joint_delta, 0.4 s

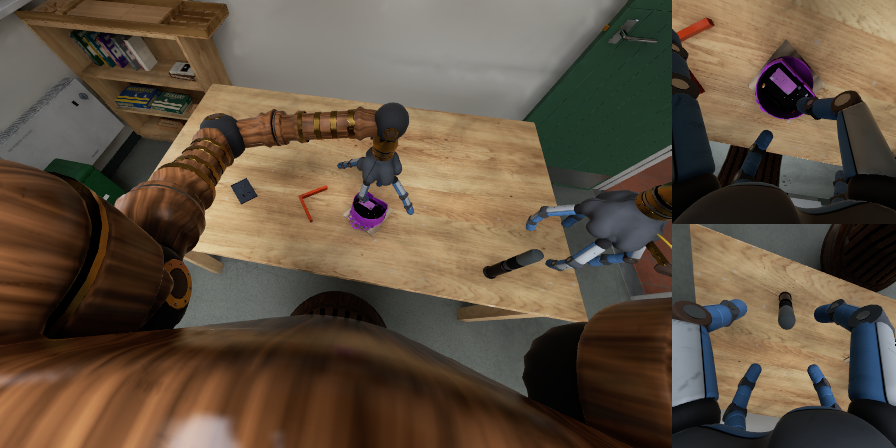R joints 103 88 -90 133 88 -91 -33, 402 -521 296, 0 1 -100, 46 89 1, 132, tips 0 -80 179, 69 0 179, 0 72 179, -69 0 179. L joints 24 67 -89 111 68 -99 -124, 550 -36 181, 0 0 -100, 87 -49 0, 58, tips 0 39 179, 146 0 157, 0 -39 179, -146 0 157. Torso joints 372. Base. Camera 95 8 834, 42 8 -90, 18 -98 0

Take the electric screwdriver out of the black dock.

R516501499502502496488467t500517500i488500500m500481500r512500500 L500500500500500500500499t500500500i499500501m500500500r500500500 B500500500
